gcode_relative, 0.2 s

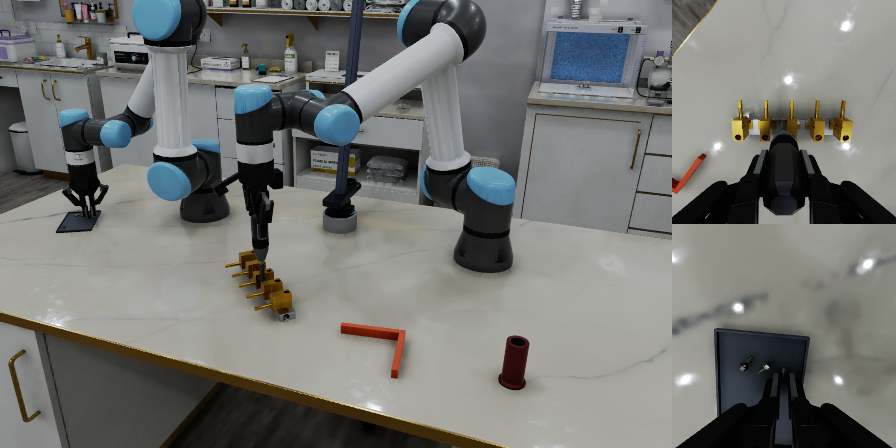R 224 -716 29, 0 -1 -100, -60 80 -1, 8. L 437 -23 176, 1 0 -100, -67 -74 -1, 34. Camera 1453 545 674, -86 -33 -39, -36 93 1

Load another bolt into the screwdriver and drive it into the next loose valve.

T1 G91 G1 X0.0 Y0.0 Z0.0 A0.0 B0.0 C0.0 S0.0
T2 G91 G1 X0.0 Y0.0 Z0.0 A0.0 B0.0 C0.0 S0.0
